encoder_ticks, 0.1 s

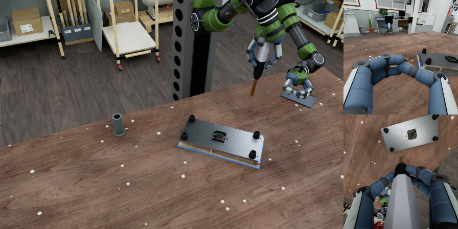R joints 14 18 117 25 -101 152, 552 -290 1125, -2 0 -100, -89 -45 1, 19, tips 0 -18 145, 12 17 146, -12 20 146. L joints -9 18 43 89 -78 -26, 605 -63 914, 65 -75 -11, -76 -65 -4, 0, tips 0 3 128, 12 -3 130, -12 -4 130. Torso joints 743. Base. Camera 1071 -1044 1683, -59 44 -68, 59 81 2
2207,2248,3376,2336,894,3778,19,0,-18,145,12,17,146,-12,20,146,1945,2257,2536,3065,1157,1757,0,0,3,128,12,-3,130,-12,-4,130,743,0,0,2048

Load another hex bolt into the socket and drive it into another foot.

2130,2299,3328,2358,886,3761,4,0,10,131,12,-7,135,-12,-5,135,1913,2259,2528,3206,1170,1901,0,0,2,127,12,-2,129,-12,-1,129,743,0,0,2048
